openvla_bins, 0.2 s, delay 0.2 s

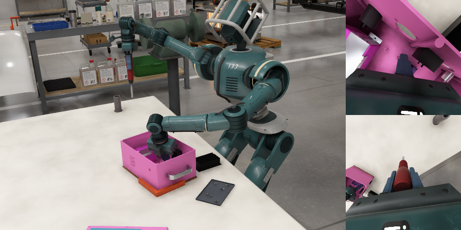R -213 -244 1977, 3 93 37, 6 -37 93, 34. L -24 193 1651, 20 77 61, 87 14 -47, 0. Base. Camera 833, -5 -93 -38

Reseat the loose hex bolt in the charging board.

128 128 128 128 128 128 1 128 128 127 127 128 128 1 128 128 128
